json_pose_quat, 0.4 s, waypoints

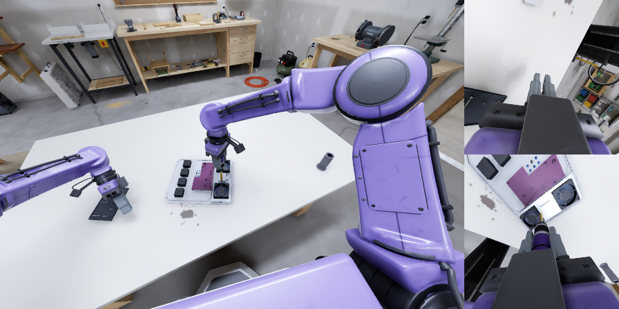R 501 -56 180, 0 0 -100, 78 -63 0, 32. L 437 317 81, -59 -25 -77, -71 -31 64, 9. Base. Camera 127 -18 653, 64 -15 -75, -22 -97 0
{"right": {"position": [0.501, -0.056, 0.180], "rotation": [0.001, 0.903, 0.430, 0.001], "gripper": 0.032}, "left": {"position": [0.437, 0.317, 0.081], "rotation": [0.282, 0.786, -0.517, -0.187], "gripper": 0.009}, "base": [0.000, 0.000, 0.000]}

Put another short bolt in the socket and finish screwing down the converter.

{"right": {"position": [0.501, -0.056, 0.181], "gripper": 0.000}, "left": {"position": [0.462, 0.368, 0.076], "rotation": [0.198, 0.707, -0.677, -0.048]}}
